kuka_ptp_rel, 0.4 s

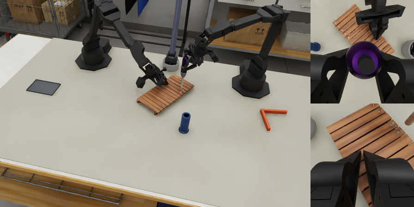R joints 60 25 102 53 44 -97, 204 8 35, -32 55 -77, 87 50 0, 4. L joints 61 -4 107 8 51 -18, 247 93 182, 12 -44 -89, -96 -26 0, 29. Camera 1261 138 887, -72 -12 -69, -21 98 4

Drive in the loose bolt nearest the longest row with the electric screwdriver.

L: GRIP(25.1)
